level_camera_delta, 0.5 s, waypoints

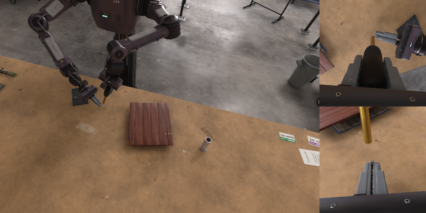R -255 996 796, 75 47 -47, -53 0 -85, 2. L -185 809 757, -26 95 16, -86 -30 41, 33. Base. Camera 1038, 10 77 63, 99 -12 0

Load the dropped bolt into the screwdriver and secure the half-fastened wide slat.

R500500500500500500498 L487513506500501502467 B500500500
